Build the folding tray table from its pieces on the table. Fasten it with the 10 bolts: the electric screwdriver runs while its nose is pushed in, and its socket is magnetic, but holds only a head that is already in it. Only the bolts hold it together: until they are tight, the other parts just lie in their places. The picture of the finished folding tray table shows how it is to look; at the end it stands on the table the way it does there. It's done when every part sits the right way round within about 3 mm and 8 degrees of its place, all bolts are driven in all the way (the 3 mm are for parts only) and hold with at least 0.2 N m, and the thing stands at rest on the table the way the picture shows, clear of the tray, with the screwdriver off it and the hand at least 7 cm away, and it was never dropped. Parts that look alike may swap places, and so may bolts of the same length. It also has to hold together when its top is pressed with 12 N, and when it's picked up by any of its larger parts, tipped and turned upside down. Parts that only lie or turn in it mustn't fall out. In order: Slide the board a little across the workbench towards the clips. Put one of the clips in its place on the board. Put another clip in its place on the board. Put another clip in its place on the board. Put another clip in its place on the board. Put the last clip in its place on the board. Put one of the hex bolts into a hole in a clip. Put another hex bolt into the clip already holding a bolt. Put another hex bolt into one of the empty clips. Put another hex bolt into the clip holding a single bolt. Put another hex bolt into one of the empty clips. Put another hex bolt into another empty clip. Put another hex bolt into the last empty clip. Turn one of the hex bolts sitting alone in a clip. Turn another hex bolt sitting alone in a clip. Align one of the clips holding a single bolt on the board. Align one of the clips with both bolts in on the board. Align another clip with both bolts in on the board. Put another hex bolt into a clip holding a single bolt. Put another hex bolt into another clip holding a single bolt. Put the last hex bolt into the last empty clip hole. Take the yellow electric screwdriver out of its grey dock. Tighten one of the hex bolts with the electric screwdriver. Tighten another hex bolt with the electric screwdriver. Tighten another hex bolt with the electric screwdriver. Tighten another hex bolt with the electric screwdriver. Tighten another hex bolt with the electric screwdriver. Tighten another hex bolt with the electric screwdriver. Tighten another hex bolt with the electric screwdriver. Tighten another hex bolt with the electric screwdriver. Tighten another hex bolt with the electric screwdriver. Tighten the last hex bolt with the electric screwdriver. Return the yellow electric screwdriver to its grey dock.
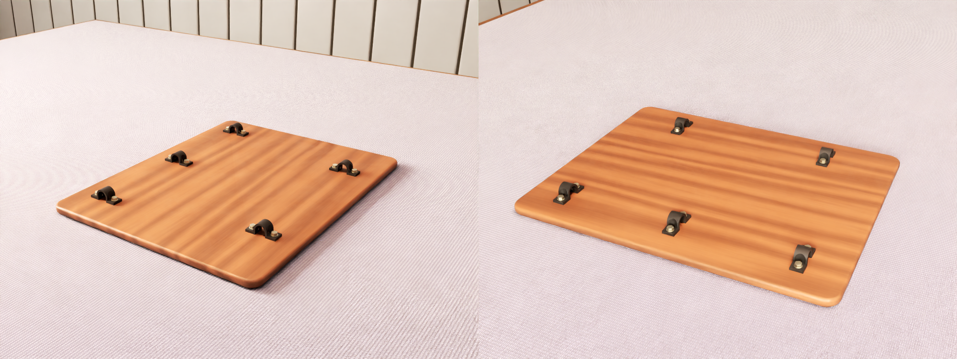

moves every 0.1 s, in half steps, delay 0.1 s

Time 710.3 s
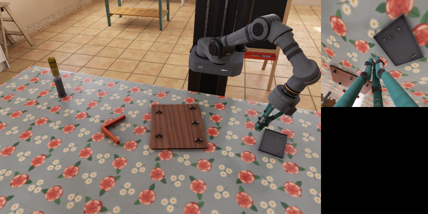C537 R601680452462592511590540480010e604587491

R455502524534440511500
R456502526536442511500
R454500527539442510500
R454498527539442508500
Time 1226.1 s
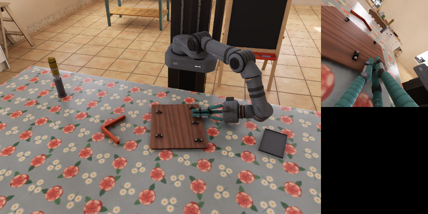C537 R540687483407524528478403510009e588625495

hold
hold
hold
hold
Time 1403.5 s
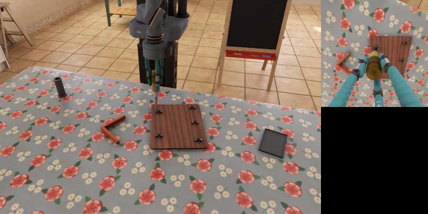C537 R494649489500600499573501568040e495530528

hold
R502504501
hold
R500504500
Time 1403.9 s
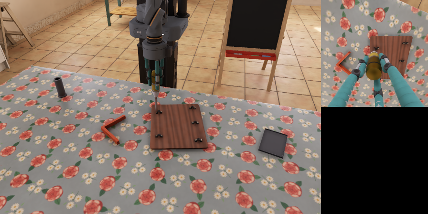C537 R494649489500600498573501568040e495530528

R500504500
R500506500
hold
hold
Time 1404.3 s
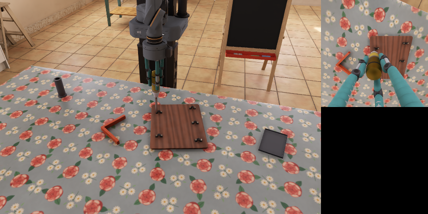C537 R494649489500600499573501568040e495531528

hold
hold
hold
R500504500
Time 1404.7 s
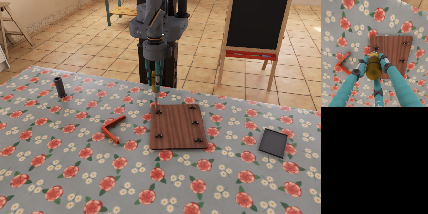C537 R494650489500600499573501568040e495531528

R500504500498500499500
R500504500
hold
hold
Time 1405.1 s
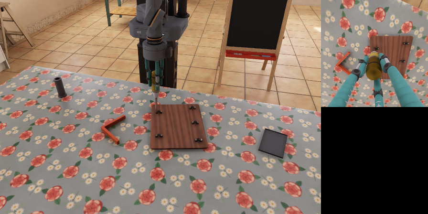C537 R494650489500600498573501568040e495531528

hold
hold
Re480498491
hold
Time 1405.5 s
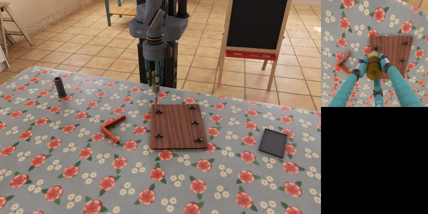C537 R494650489500600498573501568040e494530527

R498504499
hold
hold
hold
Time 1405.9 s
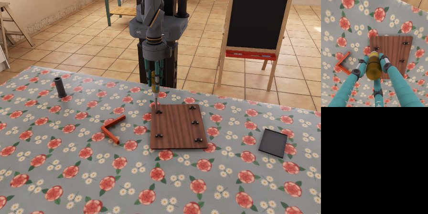C537 R494650489500600498573502568040e493530527

hold
hold
hold
hold
